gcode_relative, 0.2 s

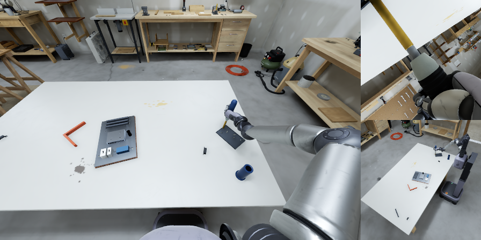R 647 -305 903, 90 -43 -7, 42 90 -14, 0, tips 14 55 98, 18 60 105, 4 32 102, -10 42 100. Base. Head 0 50. Camera 128 -2 1407, 65 0 -76, 0 -100 0

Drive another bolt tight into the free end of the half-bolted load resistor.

G91 G1 X3.1 Y-4.0 Z-0.1
